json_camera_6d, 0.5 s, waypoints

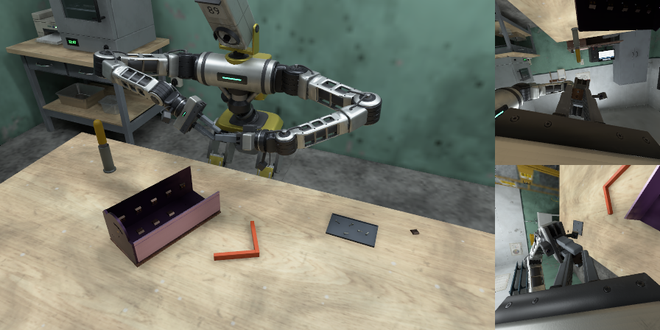R -104 -100 1129, 80 60 -3, -55 74 39, 18. L -82 -88 1131, -93 -11 35, -36 20 -91, 21. Base. Camera 824, 1 -82 -58
{"right": {"position": [-0.104, -0.100, 1.129], "rotation": [-0.256, 0.295, -0.921, -0.546, 0.742, 0.390], "gripper": 0.018}, "left": {"position": [-0.082, -0.088, 1.131], "rotation": [-0.027, 0.975, 0.222, -0.364, 0.197, -0.910], "gripper": 0.021}, "base": [0.000, 0.000, 0.000]}

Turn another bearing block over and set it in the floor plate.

{"right": {"position": [-0.103, -0.101, 1.129], "rotation": [-0.256, 0.294, -0.921, -0.544, 0.743, 0.389], "gripper": 0.000}, "left": {"position": [-0.082, -0.088, 1.131], "rotation": [-0.026, 0.975, 0.222, -0.363, 0.198, -0.910], "gripper": 0.039}, "base": [0.000, 0.000, 0.000]}
